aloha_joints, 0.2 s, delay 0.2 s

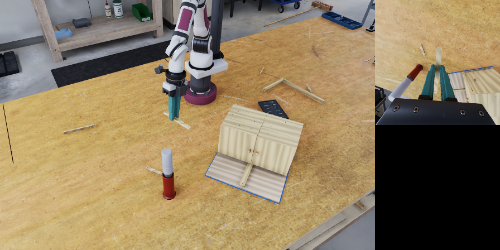R joints 45 20 101 -17 58 -72, 297 -306 207, 11 -13 -99, -20 97 -15, 12. Camera 1007 -669 880, -64 38 -67, 50 86 1
[0.793, 0.343, 1.760, -0.289, 1.015, -1.265, 0.15]

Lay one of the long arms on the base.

[0.568, 0.306, 1.784, -0.291, 1.071, -0.923, 0.00]
